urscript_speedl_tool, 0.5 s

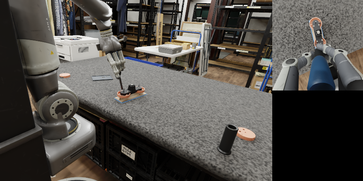R -91 251 857, 26 96 8, 46 -5 -89, 19, tips 0 -19 174, 30 4 177, 0 24 176, -30 95 176. Base. Camera 427, 3 40 92, 100 -7 0

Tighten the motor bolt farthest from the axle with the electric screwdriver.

speedl(in_tool([0.014, -0.001, 0.014, 0.09, 0.07, 0.03]), a=5)
rq_move(247)
set_thumb([0.000, 0.000, 0.000])
set_index([0.000, 0.000, 0.000])
set_middle([0.000, 0.000, 0.000])
set_ring([0.000, 0.000, 0.000])
set_base([0.000, 0.000, 0.000])
